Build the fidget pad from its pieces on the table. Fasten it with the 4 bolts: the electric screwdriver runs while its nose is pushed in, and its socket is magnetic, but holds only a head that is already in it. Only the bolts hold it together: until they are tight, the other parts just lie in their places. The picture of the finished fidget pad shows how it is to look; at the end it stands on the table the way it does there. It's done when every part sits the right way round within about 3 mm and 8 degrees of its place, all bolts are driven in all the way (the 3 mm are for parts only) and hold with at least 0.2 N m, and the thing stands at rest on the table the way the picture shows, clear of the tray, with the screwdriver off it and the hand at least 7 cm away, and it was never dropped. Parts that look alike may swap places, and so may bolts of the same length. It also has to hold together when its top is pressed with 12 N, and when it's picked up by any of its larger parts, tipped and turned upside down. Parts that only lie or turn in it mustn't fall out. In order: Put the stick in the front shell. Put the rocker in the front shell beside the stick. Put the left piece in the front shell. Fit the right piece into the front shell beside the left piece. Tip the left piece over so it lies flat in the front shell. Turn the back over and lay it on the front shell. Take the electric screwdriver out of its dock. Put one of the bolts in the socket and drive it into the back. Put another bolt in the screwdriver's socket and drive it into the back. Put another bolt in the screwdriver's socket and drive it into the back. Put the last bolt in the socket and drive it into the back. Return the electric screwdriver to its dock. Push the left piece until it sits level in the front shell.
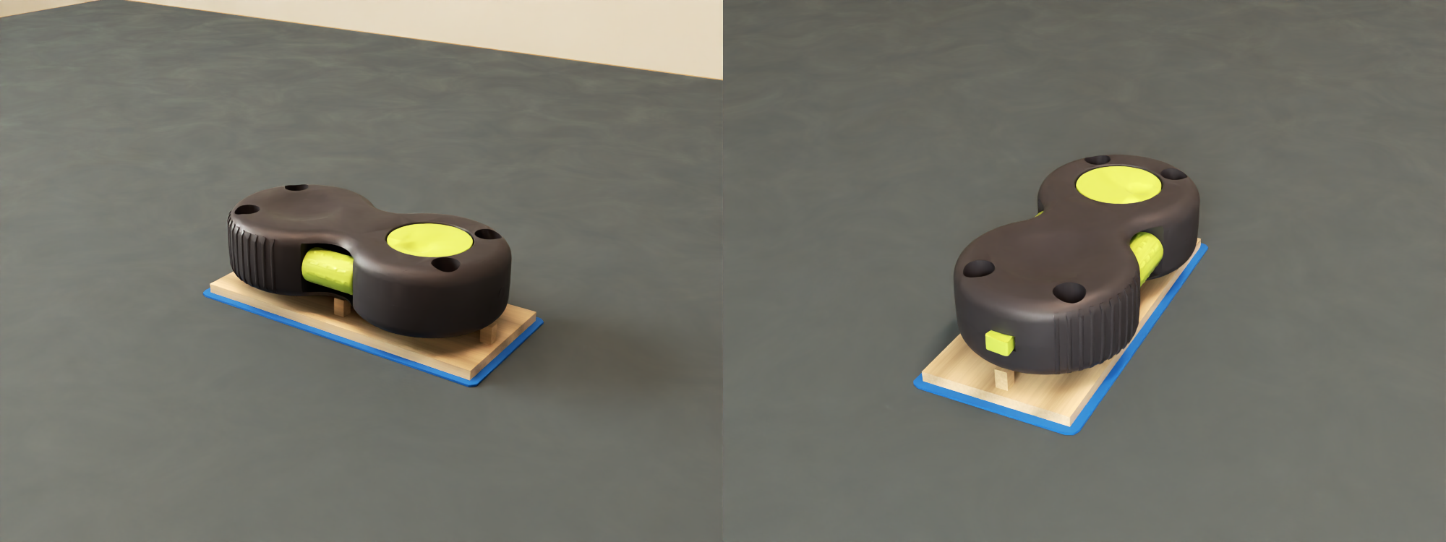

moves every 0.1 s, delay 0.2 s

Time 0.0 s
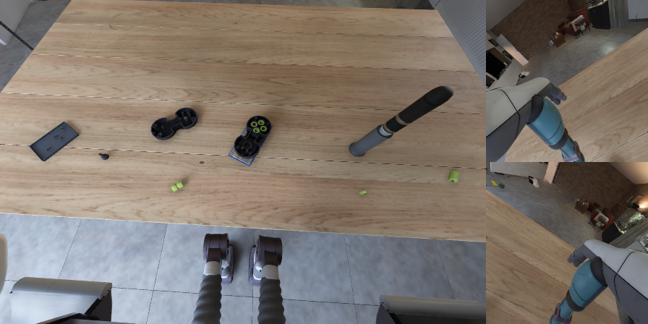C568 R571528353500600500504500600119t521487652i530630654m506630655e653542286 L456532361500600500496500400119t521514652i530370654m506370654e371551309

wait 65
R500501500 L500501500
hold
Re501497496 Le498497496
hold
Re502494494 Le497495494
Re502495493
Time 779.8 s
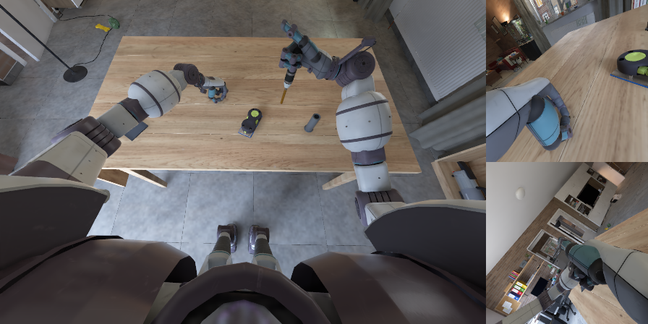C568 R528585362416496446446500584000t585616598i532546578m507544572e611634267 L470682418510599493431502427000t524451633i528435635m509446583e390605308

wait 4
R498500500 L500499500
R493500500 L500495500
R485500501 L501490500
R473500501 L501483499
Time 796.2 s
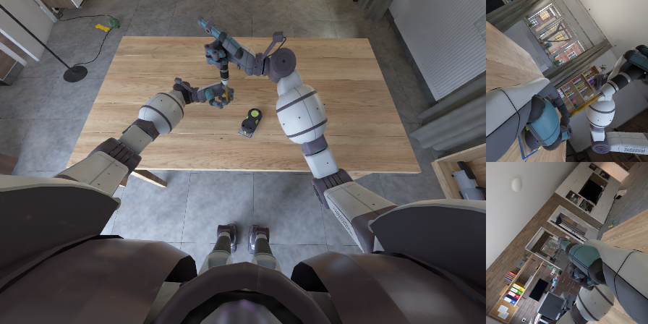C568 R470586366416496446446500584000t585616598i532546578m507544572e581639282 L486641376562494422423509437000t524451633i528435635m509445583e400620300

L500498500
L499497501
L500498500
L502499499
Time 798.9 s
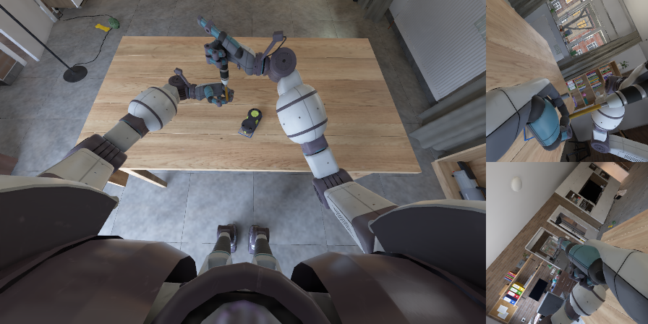C568 R470585366416497446446500584000t585616598i532546578m507544572e581638283 L486640376564494423423483438000t523450633i528435635m509445584e391615299

L501497500
hold
Lt503497499
hold
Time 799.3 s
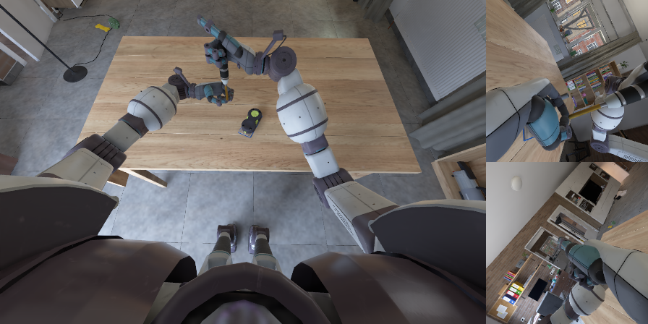C568 R470585366416497446446499584000t585616598i532546578m507544572e582638283 L486639376564494423423483438000t523450633i528435635m509445586e391615299

Lt503497498
Le513516491
hold
L500498498t504496498i501504498m500500499
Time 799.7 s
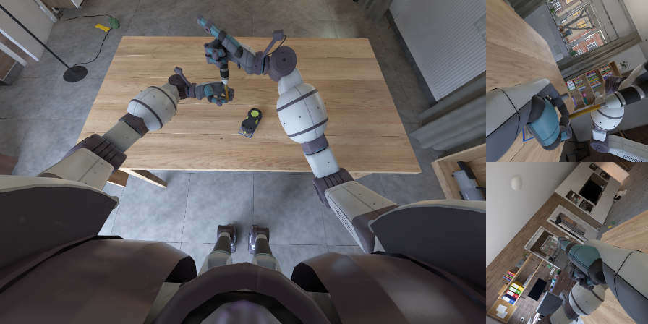C568 R470585366416498446446500584000t585616598i532546578m507544572e582638283 L486639376564494423423483438000t523450633i528434636m509445586e391615299

Li501505497
Li501506497m500500498
L500499500t502497499i501507496m500500498
L501497500m500500498
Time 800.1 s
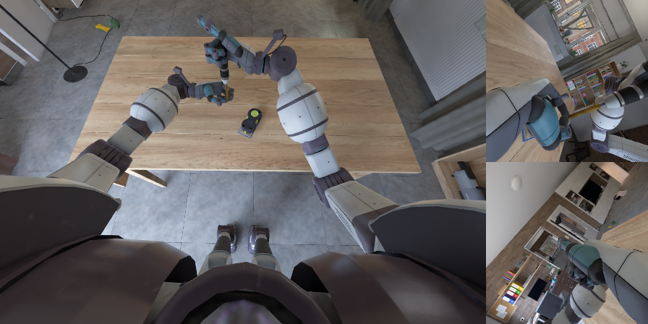C568 R470585366416498447447500584000t585616598i532546578m507544572e582638283 L486638376564494423424483438000t523449631i528434636m509445586e394619297

Lt503496498i501506496m500500498
L500498499t504495498i501507496
Rm500504496 Lt504494498m500500498
hold
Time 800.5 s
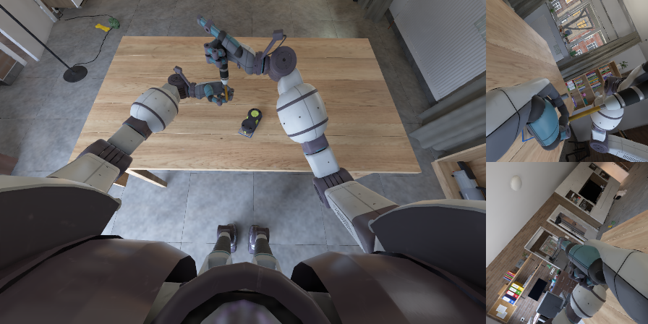C568 R470585366416497447447500584000t585617598i532546578m507544572e582638283 L486638376564494423423483438000t521449632i528436635m509445583e394619297

Lt504493497i501507496m500499498
Li502508496e512513493
Lt505492496i502509495
L501502499
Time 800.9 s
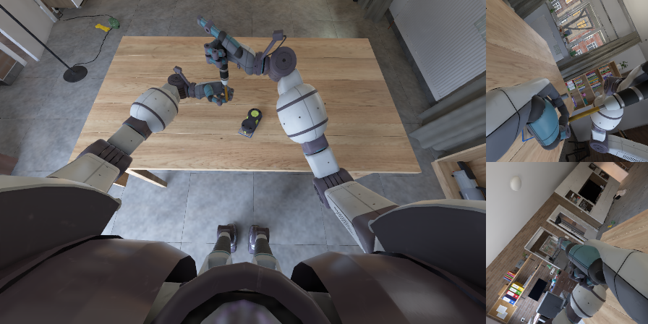C568 R470585366416497447447500585000t585617598i532546578m507543572e582638283 L486638376564494423423483438000t521448632i528436635m509445581e394619297

L499502500t504491496m500501501
R500501500 L499504500t504495497i500505496m500501503
Lt503503500i499497499m500500507
Lt503508501i498491501m500500508
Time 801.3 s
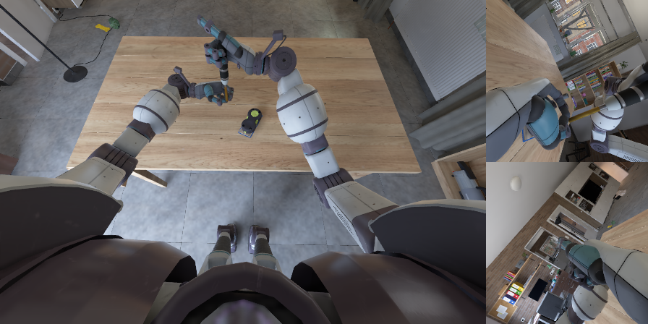C568 R470585366416497447447500585000t585617598i532546578m507543572e581639283 L486639376564494423423483438000t522448632i530437635m509445581e397622295

Lt502509501i498490501m499500508
Lt502508502m499501506
Lt502506501
Lt501502501
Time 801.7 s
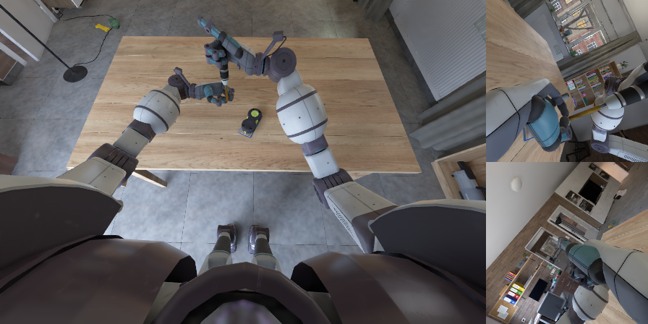C568 R470585366416496447446500584000t585617598i532546578m507543572e581638283 L486639376564494423423483438000t522455632i528428635m508445591e397622295

hold
Lt500498500
hold
L499501502
L496503504
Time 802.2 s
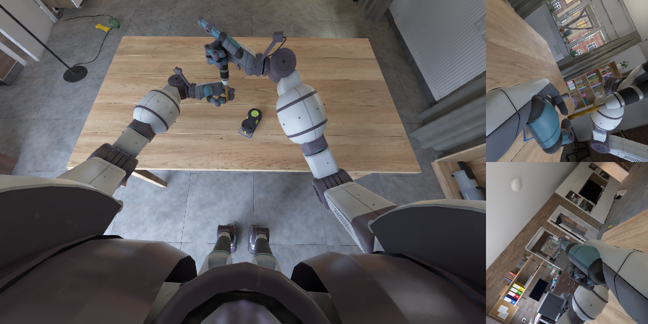C568 R470585366416496446446500584000t585617598i532546578m507543571e581639282 L486639376564494423423483438001t524457633i527426635m508446593e397622295

L492506510
L488509514
L489509514i500501500
L492508510
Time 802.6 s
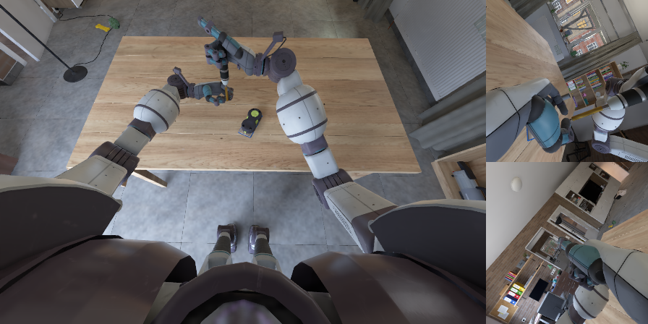C568 R470585366416496446446500584000t585617598i532546578m507543571e581639282 L483641380564494423424483438000t524457633i527426635m508446593e399621298

L496504505
L499501502
hold
hold
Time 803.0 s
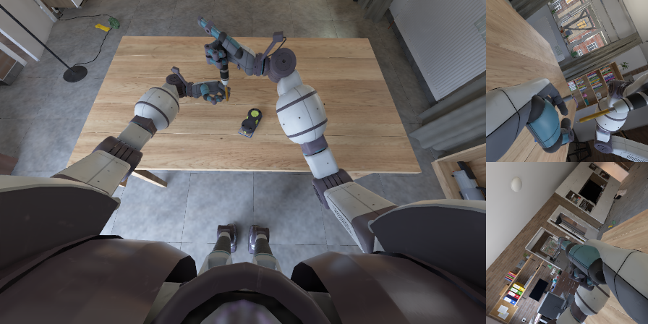C568 R470585366416496446446500584000t585617598i532546578m507543571e581639282 L481644382564494423424483438000t524456633i527427635m508446593e401620301

hold
hold
hold
hold
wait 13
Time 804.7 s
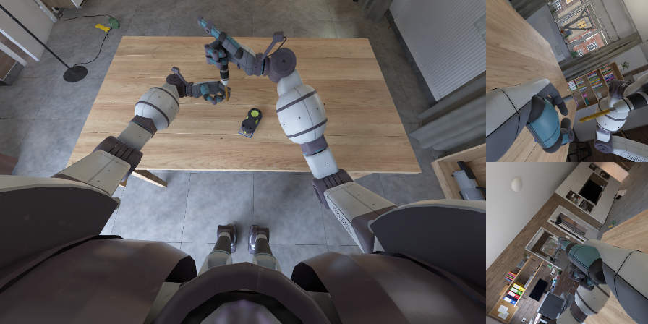C568 R470585366416496446446500584000t585617598i532546578m507543571e581639282 L481644382564494423423483438000t524456633i527427635m508446593e401620301

hold
hold
hold
hold
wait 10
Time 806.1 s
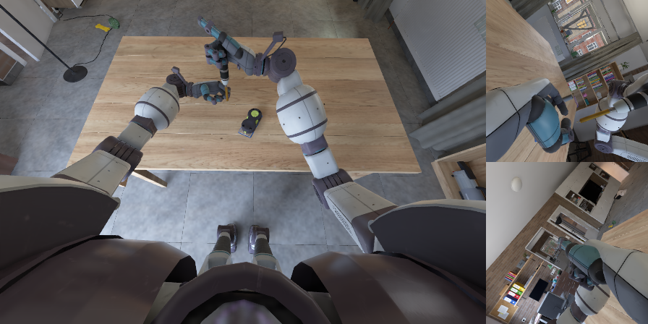C568 R470585366416496446446500584000t585617598i532546578m507543571e581639282 L481644382564494423423483438000t524456633i527427635m508446593e401620301

hold
R503502501 L500501500501500501500
R508505502 L500502500502500502500
R516510505 L500503501504499505500
R525515508501500499500 L500504501507499508500
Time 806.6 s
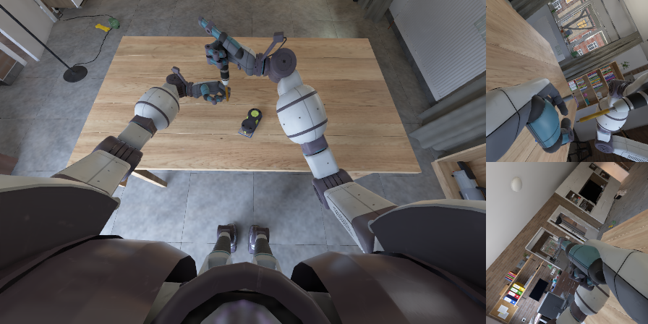C568 R471586366416496446446500584000t585617598i532546578m507543571e581639282 L481644382564495423424483438000t524456633i527427635m508446593e401620301

R532520511 L499505501509498511500
R536524513 L500506502511498514500
R538526512501500499500 L500507502512497515500
R540527510 L501506503512497515500e479488497
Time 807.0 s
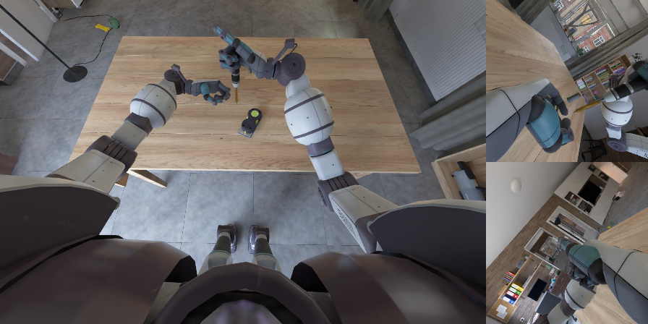C568 R481593370415497447447499585000t585617598i532546578m507543571e585639280 L481647383565511425427480435000t524456633i527427635m508446593e398619300

R540527510 L501507502512497515500
R538526512501499499500 L502506502512498515500
R533526513 L502507501512498515500
R526526510 L501508501512497515500
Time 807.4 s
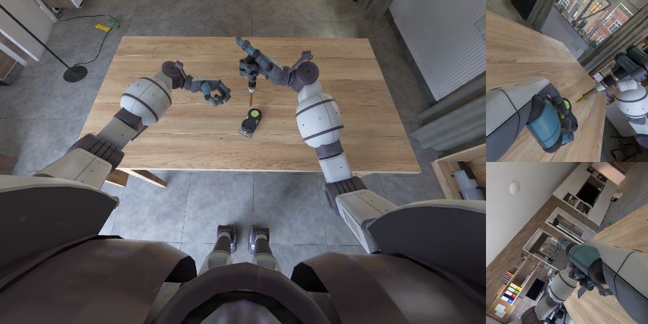C568 R498604374415497447447499585000t585617598i532546578m507543571e591639276 L481651384562536431434476429000t524456633i527427635m508446593e390614299

R518523506501500499500 L501508500513497515500
R510519502 L502508500512497515500
R504514500 L502508499512498515500
R501510500 L502508499512498515500
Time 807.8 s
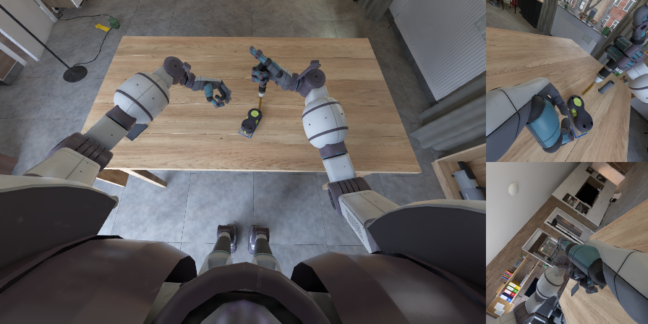C568 R508614378415497447447498585000t585617598i532546578m507543571e593638276 L481655385554560441442475422000t524456633i527427635m508446593e383610297

R500505500 L502507500512498515500
L503507501512497515500
R500500500501500498500 L503508501512498515500
L503509500512498515500
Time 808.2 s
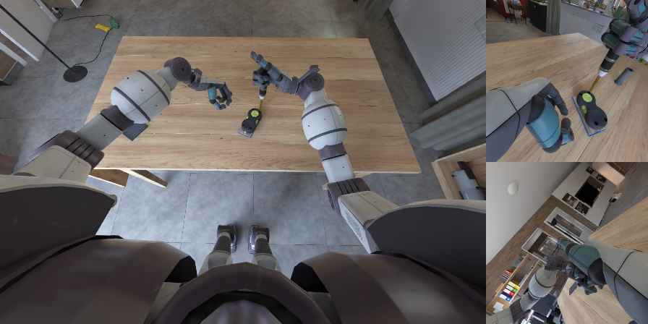C568 R508618378415497447447498585000t585617598i532546578m507543571e593639275 L482659386540579453450476417000t524456633i527427635m508446593e379607297

L502509500513498515500
L502510499513498515500e499497502
L502510499512498515500
L502510500512498515500
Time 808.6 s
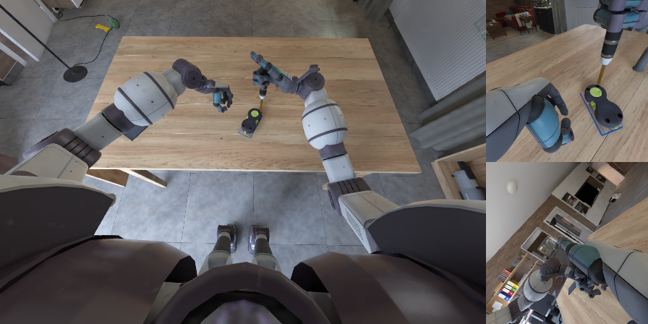C568 R508618378415499447447499585000t585617598i532546578m507543571e593638276 L482664386523592469457481412000t524456633i527427635m508446593e378605298

L504510499512498515500
L504510499512498515500
L504509500512497515500
L503511500512497515500
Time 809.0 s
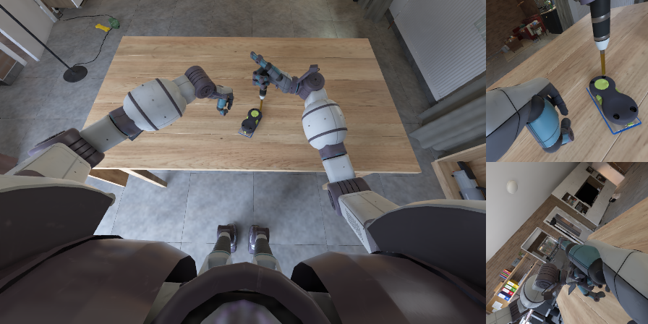C568 R508618378415499447447499585000t585617598i532546578m507543571e593638276 L482668387504599486463488408000t524456633i527427635m508446593e379606298

L503510500511498515500
L504509499510499513500
L503506500508499510500
L503506499505499507500
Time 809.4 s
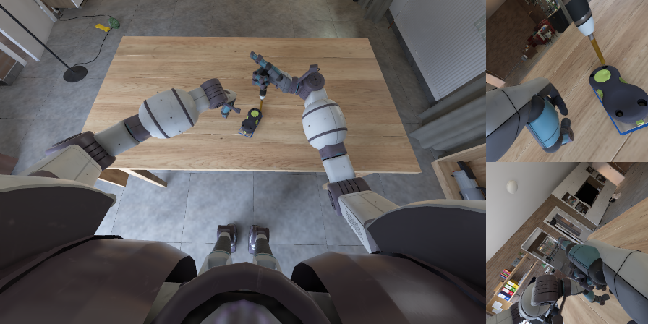C568 R508618378415499447447499585000t585617598i532546578m507543571e593638276 L482672388484599501468496405000t524456633i527427635m508446593e385610299

L501503500503499505500
hold
hold
hold
